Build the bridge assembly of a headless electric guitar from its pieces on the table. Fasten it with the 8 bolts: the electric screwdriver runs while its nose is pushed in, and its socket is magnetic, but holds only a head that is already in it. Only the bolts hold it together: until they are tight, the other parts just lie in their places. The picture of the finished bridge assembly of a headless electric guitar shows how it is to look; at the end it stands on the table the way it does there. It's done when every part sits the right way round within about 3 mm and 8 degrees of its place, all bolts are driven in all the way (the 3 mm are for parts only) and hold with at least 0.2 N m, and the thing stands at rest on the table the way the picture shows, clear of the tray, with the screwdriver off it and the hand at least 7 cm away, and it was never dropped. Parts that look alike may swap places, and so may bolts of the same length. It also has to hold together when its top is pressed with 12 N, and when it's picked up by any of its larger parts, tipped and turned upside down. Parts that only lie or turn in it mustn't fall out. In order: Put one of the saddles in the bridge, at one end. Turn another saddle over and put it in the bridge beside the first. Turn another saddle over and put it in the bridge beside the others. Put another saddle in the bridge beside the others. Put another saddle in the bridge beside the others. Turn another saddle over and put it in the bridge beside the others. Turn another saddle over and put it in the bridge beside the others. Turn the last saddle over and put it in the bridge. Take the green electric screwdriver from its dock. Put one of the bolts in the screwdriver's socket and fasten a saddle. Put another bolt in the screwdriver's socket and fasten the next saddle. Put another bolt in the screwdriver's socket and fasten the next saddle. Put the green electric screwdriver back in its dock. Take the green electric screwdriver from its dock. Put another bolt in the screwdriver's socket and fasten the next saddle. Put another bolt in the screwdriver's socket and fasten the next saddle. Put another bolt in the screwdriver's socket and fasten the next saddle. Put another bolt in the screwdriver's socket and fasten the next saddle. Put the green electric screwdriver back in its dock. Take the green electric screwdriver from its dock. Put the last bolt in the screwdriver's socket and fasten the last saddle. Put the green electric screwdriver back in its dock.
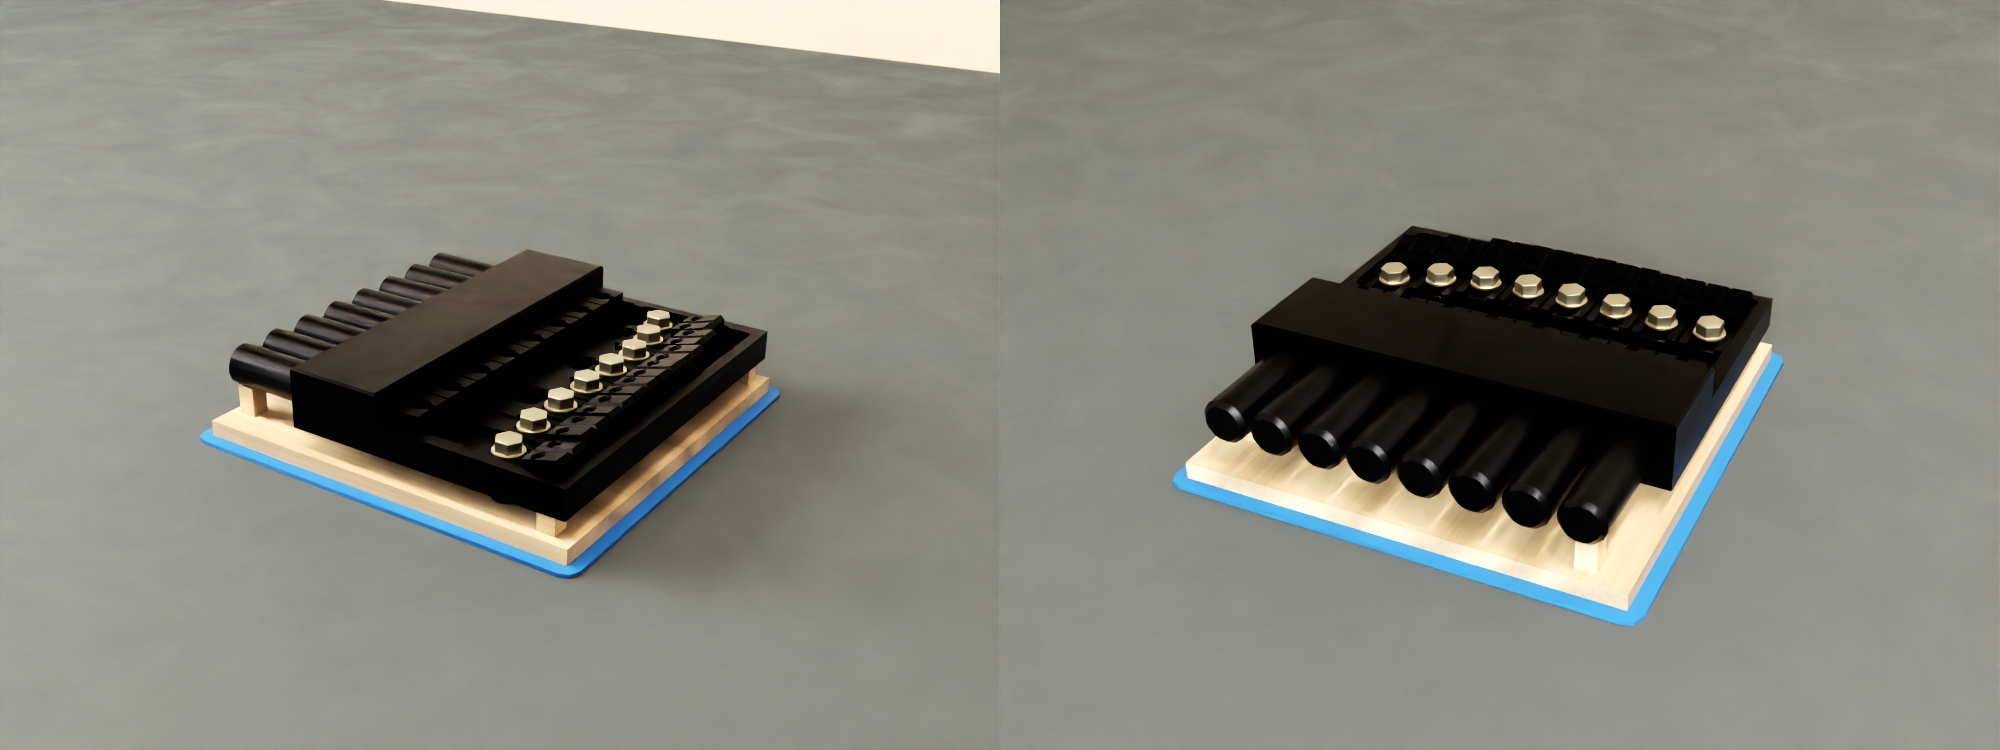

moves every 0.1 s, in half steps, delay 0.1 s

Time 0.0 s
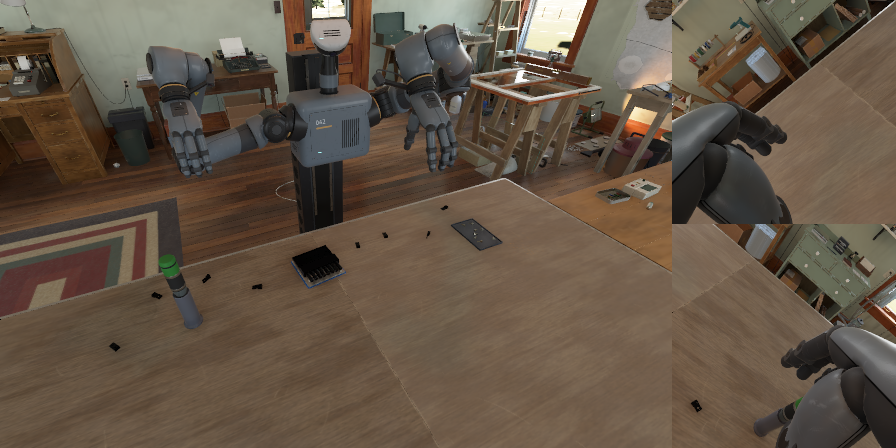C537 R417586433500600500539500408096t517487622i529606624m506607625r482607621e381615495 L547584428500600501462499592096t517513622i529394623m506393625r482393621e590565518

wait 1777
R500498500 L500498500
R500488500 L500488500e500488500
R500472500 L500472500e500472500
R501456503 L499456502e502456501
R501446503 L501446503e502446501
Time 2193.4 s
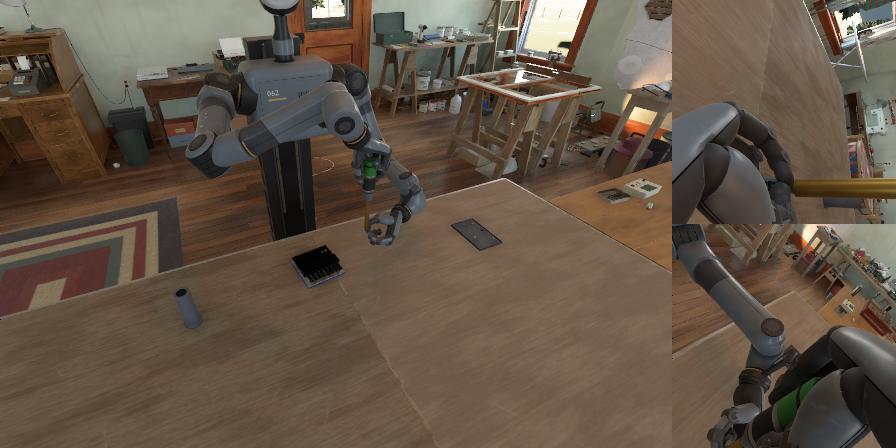C537 R520604443501600503583497556025t517518623i525559625m506562624r486542556e419588440 L519649440403487478487450586000t516462607i524449609m506456569r487459560e537641560

R508498512490534502500
R501498513491534496500i500490496
R491500509493534490500i500490496m500481490
R483498499500532489500i500490496
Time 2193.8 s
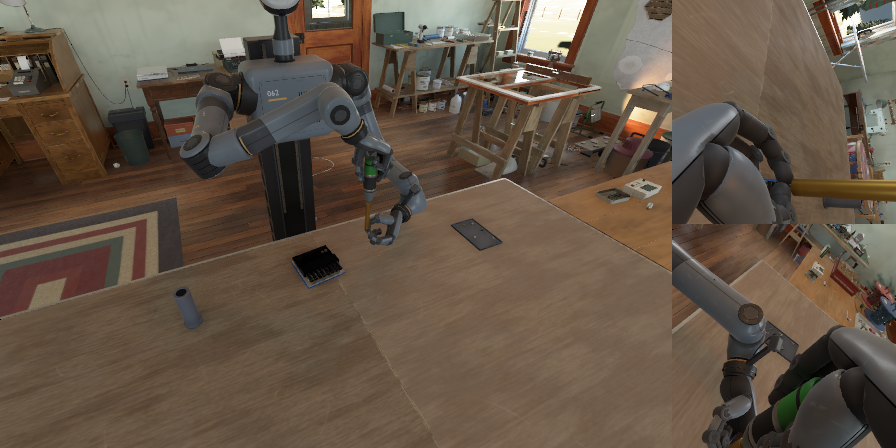C537 R522605444500600498594500534025t517518623i525559625m506562624r486543556e415589439 L520649440403487478487450586000t517462607i524449609m506456569r487459560e537641560

R483498490506532487500
R489500484510532491500i500490497
R496500481513532495500i500490497
R503500479513532501500i500490497 L500498500i500505496
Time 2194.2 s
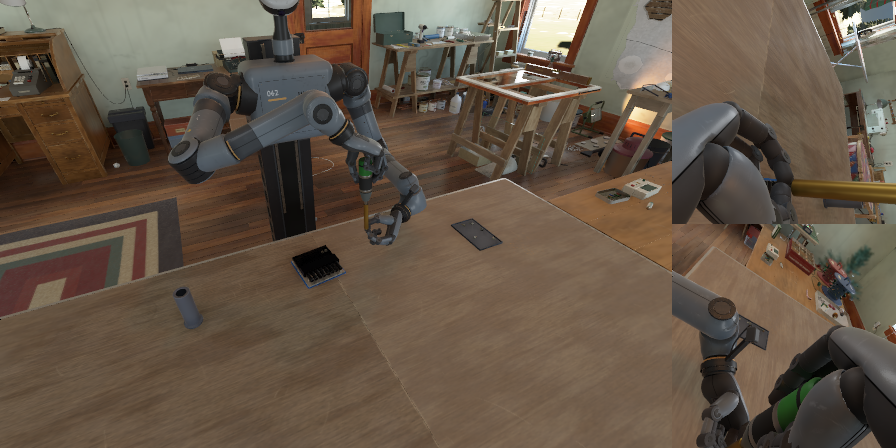C537 R519605443508600501599492509025t517518623i525559625m506562624r486543556e407593441 L519649440403487478487450586000t517462607i524449609m506456569r487459560e537641560

R509500480513534506500 Lt502497499m500500499
R515500485509534510500i500490496
R519500491505532513500i500490496 Lr500499499
R520500500501532513500 Lm500500499
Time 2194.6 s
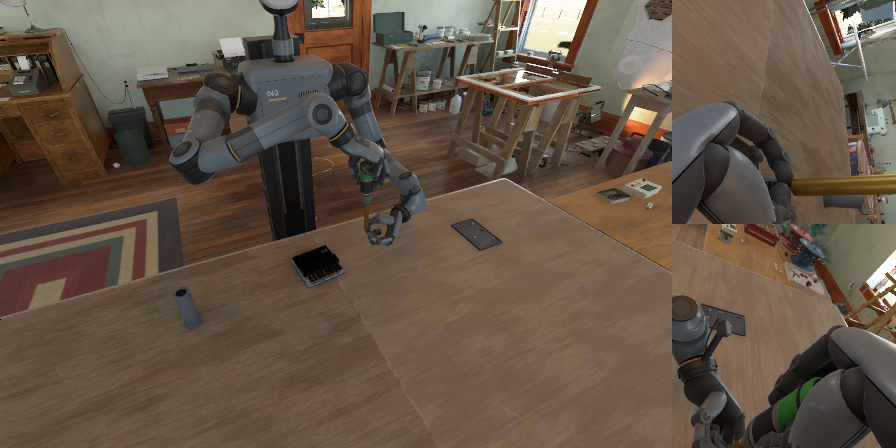C537 R521605438506599508599496484025t517518623i525559625m506562624r486543556e409592440 L519649440403487478487450586000t517462607i524449609m506456568r487459560e537641560

R520500504494534513500i500490497 Lt502496498i500506495m500500498
R515500511489534510500i500490497 Lt502495498i500507495r500500499
R510500517486530507500i500490497 Li500508494m500500498r500500498
R502498521486518502500i500490496 L500500500m500500498r500499498
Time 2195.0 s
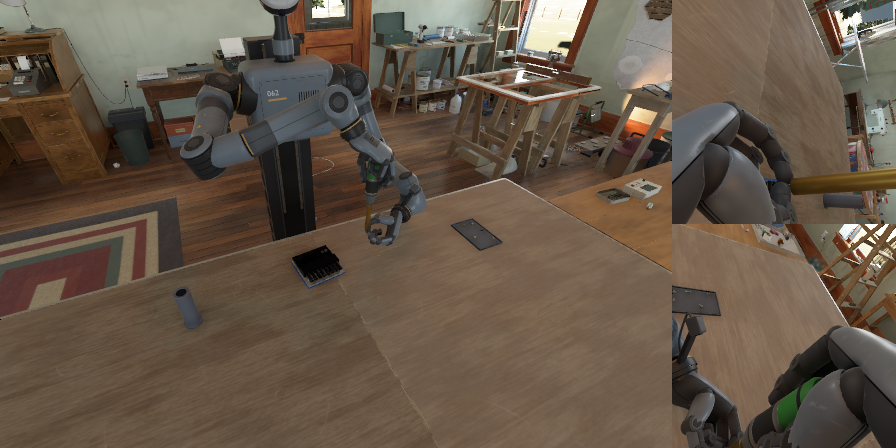C537 R525605438498600505592504460025t517518623i525559625m506562624r486543556e417589440 L519649440403487478487450586000t517462607i524449609m506456566r487458559e537641560

R496498520487506499500i500490496 Lr500499498
R488498517490500493500t502529492 Lm500499498
R483498510491498490500i500490497
R482498501499498488500i500490497 Lt501497500i499506496
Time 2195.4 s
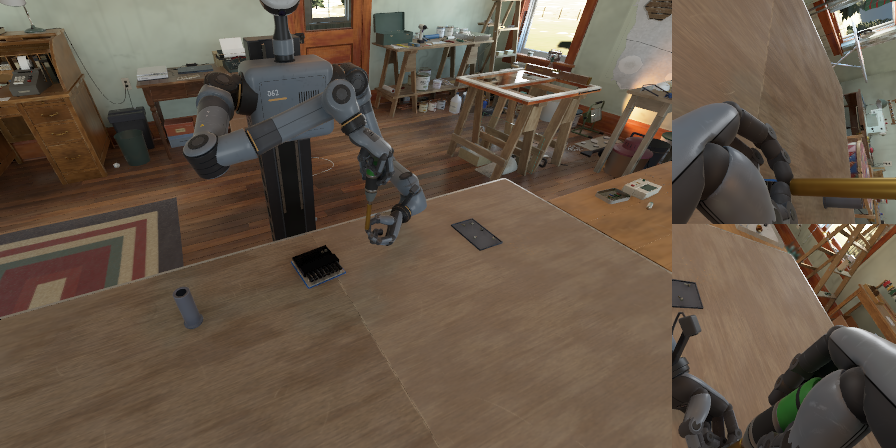C537 R524605442499600497588499452025t516518623i525559625m506562624r486543556e417589440 L519649440403487478487450586000t517461607i524449609m506455564r486457557e537641560

R485496494506498492500i500490497 Lt501498500i499505496m500501502r500501501
R495498487510500498500i500490496 Lm500501503r500501502
R504500486509500504500i500490496 Lm500501504r500501503
R506500492
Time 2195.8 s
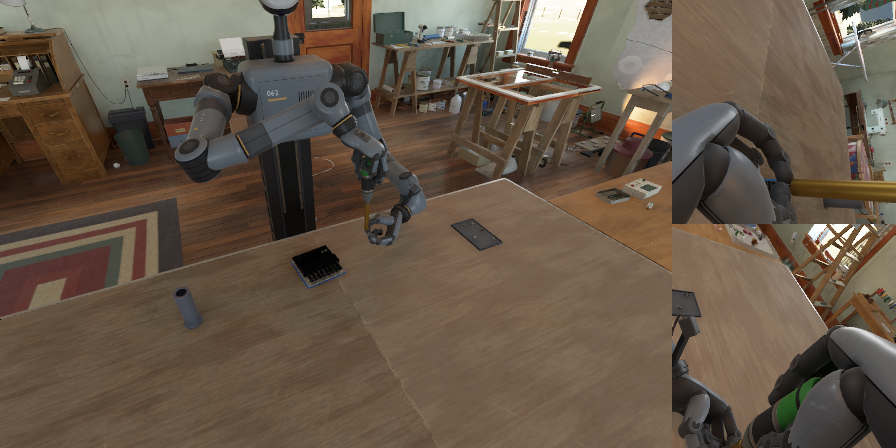C537 R522605441505600499588495453025t517518623i525559625m506562624r486543556e412591440 L519649440403487478487450586000t517461607i524449609m506456565r487458558e537641560

Ri500490497 L499498502
Ri500490497 Lm500500501r500500501
Ri500490497
Ri500490496e522554520
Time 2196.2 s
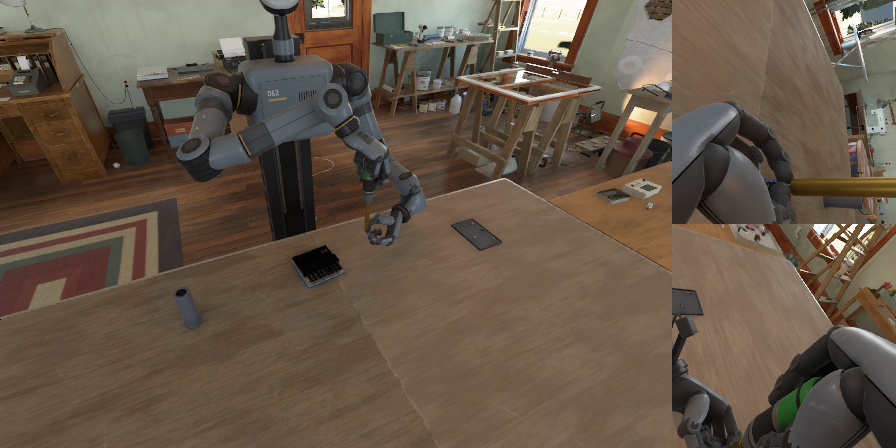C537 R522605440503600501588498453025t517518623i525559625m506562624r486543556e413591440 L519649440403487478487450586000t517461607i524449609m506456568r487458560e537641560

Ri500490496
Ri500490496
Ri500490497
Ri500490497
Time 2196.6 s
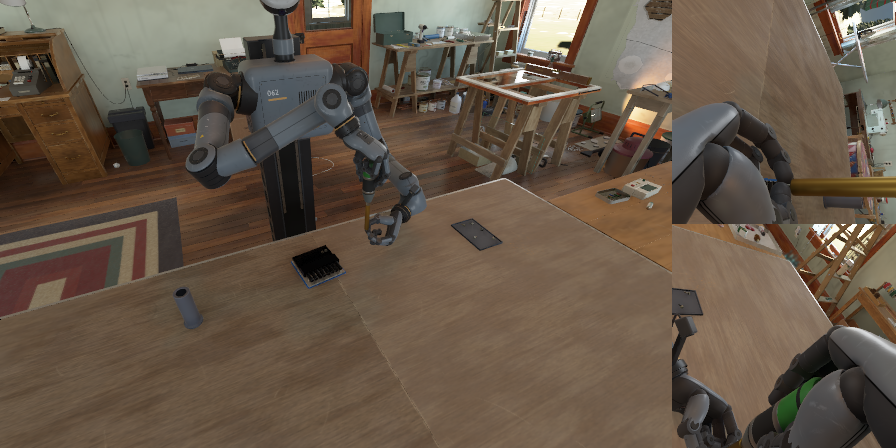C537 R523605440503600501588498453025t517518623i525559625m506562624r486543556e416597442 L519649440403487478487450586000t517461607i524449609m506456568r487458561e537641560

Ri500490497
Ri500490496
Ri500490496 Lm500500499
Li500505497r500500499
Ri500490497 Li500504497
Ri500490497 L500500500t502499500
Ri500490497 L500506500t501499500i500503498
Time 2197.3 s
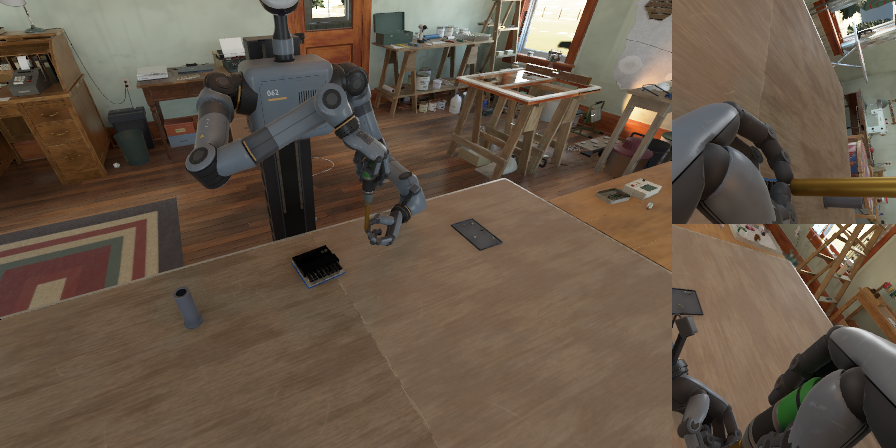C537 R522605440503600501588498453025t517518623i525559625m506562624r486543556e416597442 L519649440403487478487450586000t517461607i524449609m506456567r487458560e537641560

Ri500490496 L498512499m500500501r500500501
R500496500i500490496 L497520501t501500500
Ri500490496 L499520502m500500502r500501502
Ri500490497 L499512502i500502499m500500502r500501502
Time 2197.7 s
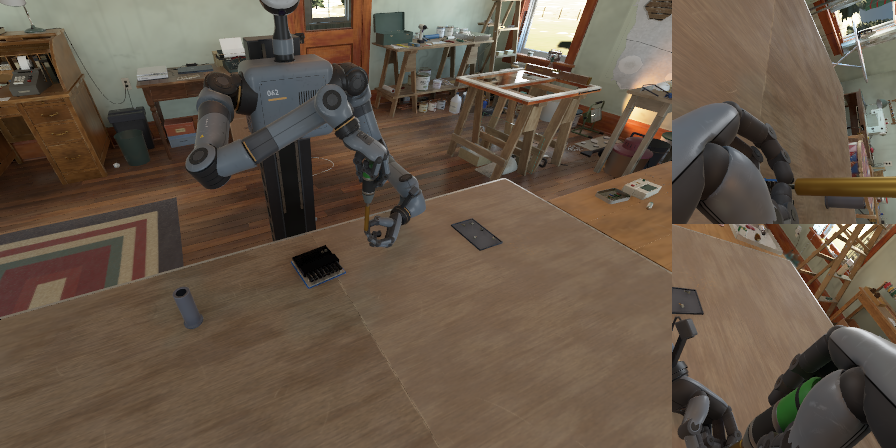C537 R522606440503600501588498453025t517518623i525559625m506562624r486543556e416598443 L519652440403487478487451586000t517462608i524449609m506456568r487458560e537641559

Ri500490497 Lt500499499m500500502
Ri500490497 L500500500r500500501
Ri500490496 Lm500500501
Ri500490496 Lt500499500
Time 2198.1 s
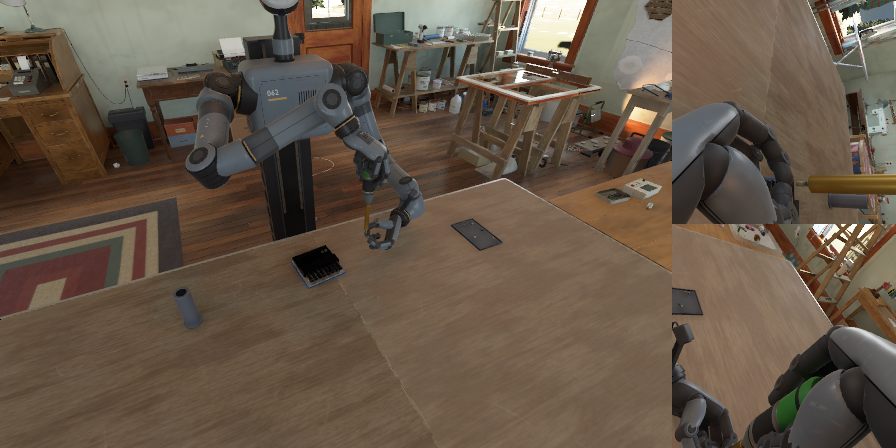C537 R522605440503600501588498453025t517518623i525559625m506562624r486543556e416597442 L519653440403487478487450586000t517462607i524451608m506456570r487459562e537641559

Ri500490496
Ri500490497
Ri500490497
Ri500490497
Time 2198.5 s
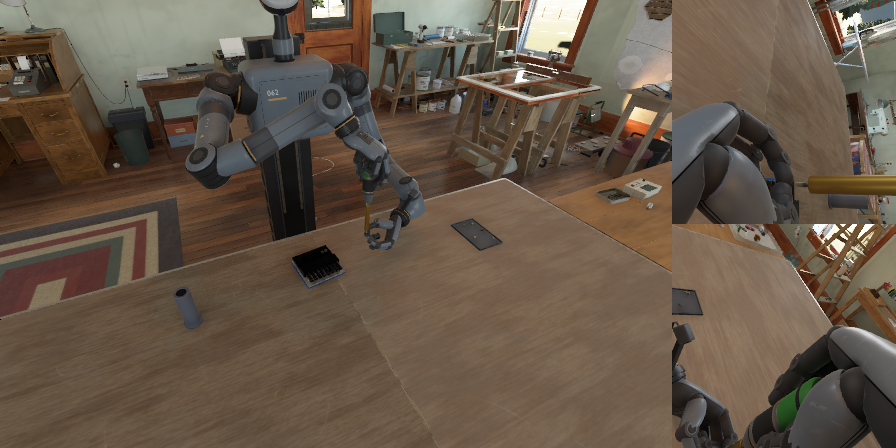C537 R522605440503600501588498453025t517518623i525559625m506562624r486543556e416597442 L519653440403487478487450586000t517462607i524451608m506456571r487459562e537641559

Ri500490496
Ri500490496 Lt500499499
Ri500490496
Ri500490497
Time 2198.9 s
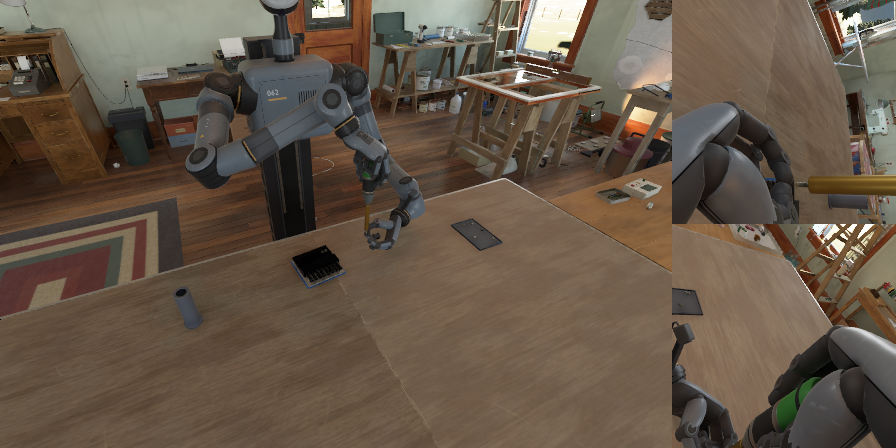C537 R522605440503600501588498453025t517518623i525559625m506562624r486543556e416597442 L519653440403487478487450586000t517462607i524451608m506456571r487459562e537641559

Ri500490497 Lt500499500
Ri500490497
Ri500490496
Ri500490496
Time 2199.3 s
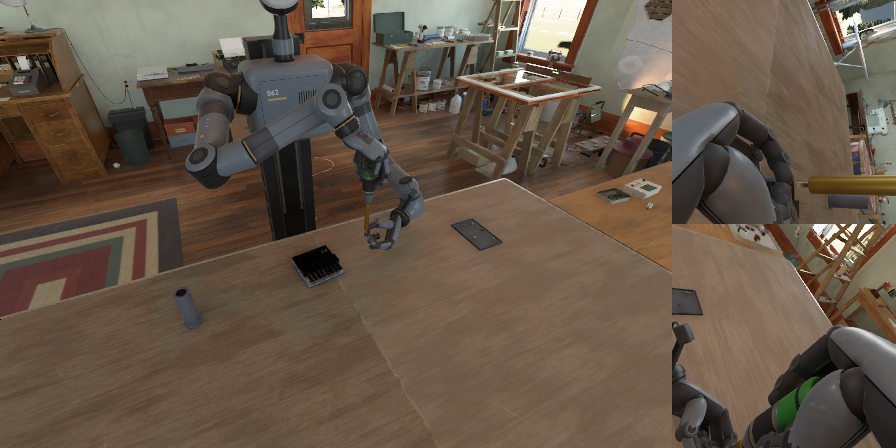C537 R522605440503600501588498453025t517518623i525559625m506562624r486543556e416597442 L519653440403487478487450586000t517461607i524451608m506456571r487459562e537641559

Ri500490496
Ri500490497
Ri500490497
Ri500490497
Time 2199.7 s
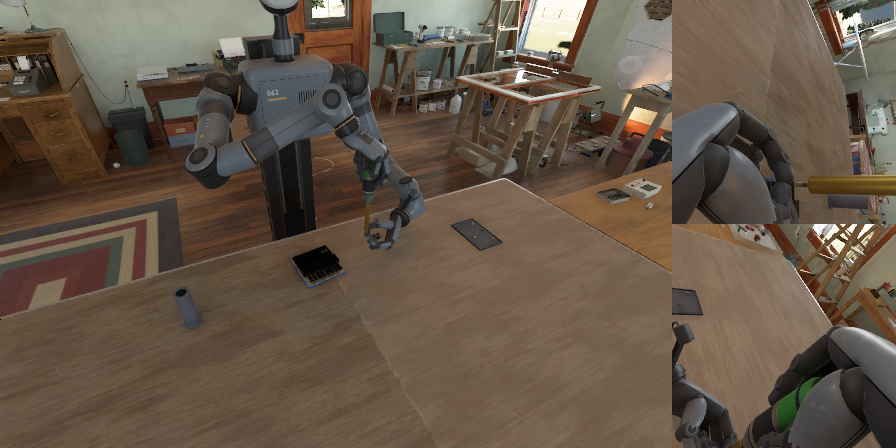C537 R522605440503600501588498453025t517518623i525559625m506562624r486543556e416597442 L519653440403487478487450586000t517461607i524451608m506456571r487459562e537641559

Ri500490496
Ri500490496
Rt503529492i500490496
Ri500490497
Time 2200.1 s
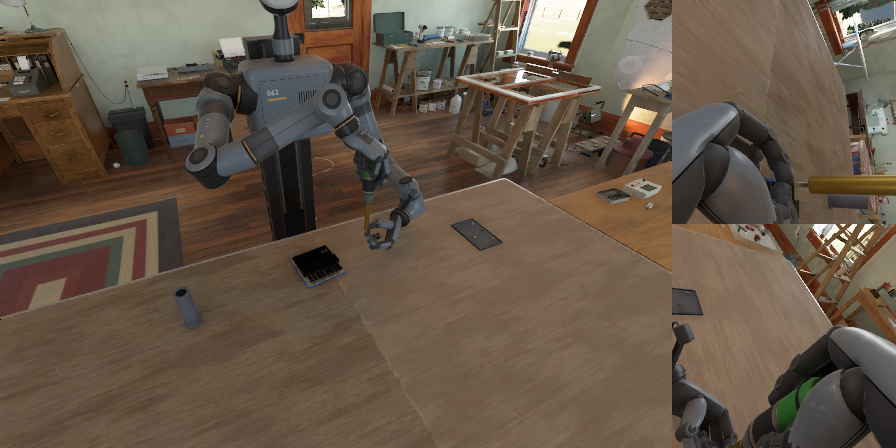C537 R522605440503600501588498453025t517518623i525559625m506562624r486543556e416597442 L519653440403487478487450586000t517461607i524451608m506456571r487459562e537641559

Ri500490497
Rt502529492
Ri500490496
Ri500490496
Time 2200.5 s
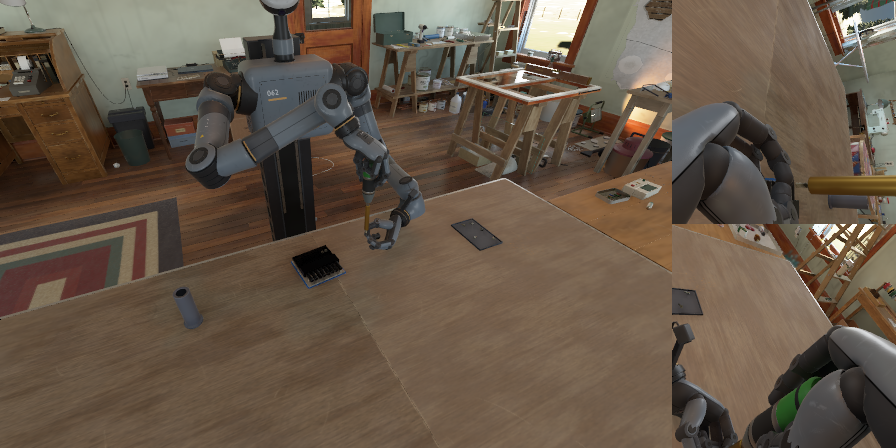C537 R522605440503600501588498453025t517518623i525559625m506562624r486543556e416597442 L519653440403487478487450586000t517461607i524451608m506456571r487459562e537641559

Ri500490496
hold
Ri500490497
Ri500490497
Ri500490497
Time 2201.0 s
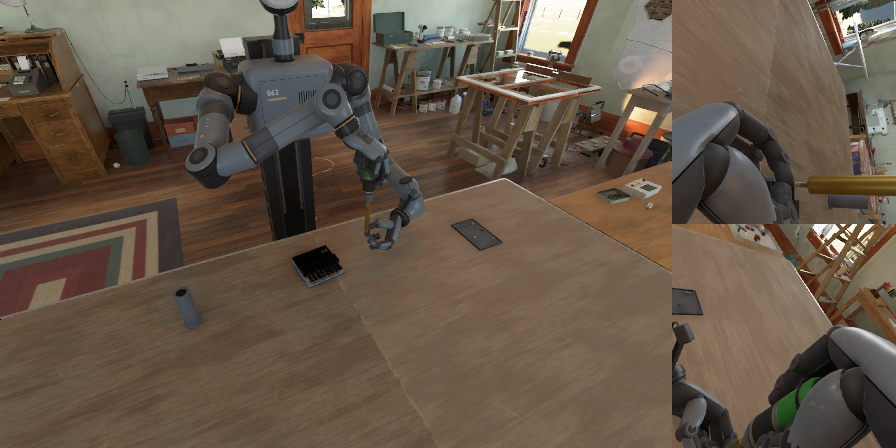C537 R522605440503600501588498453025t517518623i525559625m506562624r486543556e416597442 L519653440403487478487450586000t517461607i524451608m506456571r487459562e537641559

Rt501529492i500490496
Ri500490496
Ri500490496
Ri500490497
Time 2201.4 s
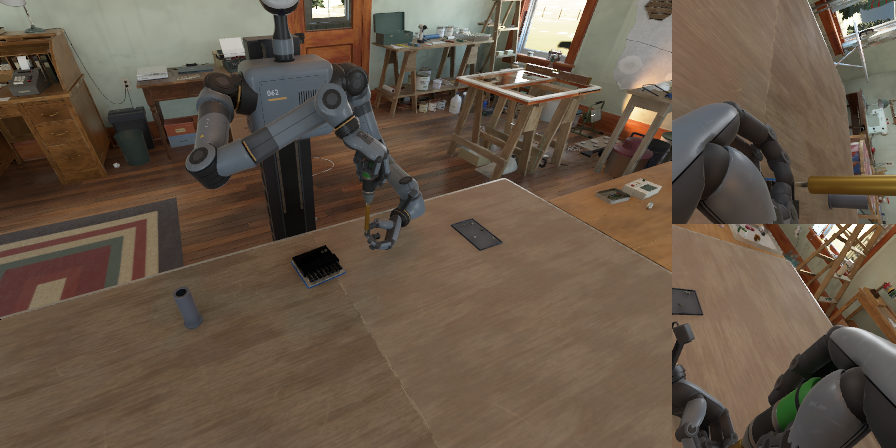C537 R522605440503600501588498453025t517518623i525559625m506562624r486543556e416597442 L519653440403487478487450586000t517461607i524451608m506456571r487459562e537641559

Ri500490497
Ri500490497
Ri500490496
Ri500490496
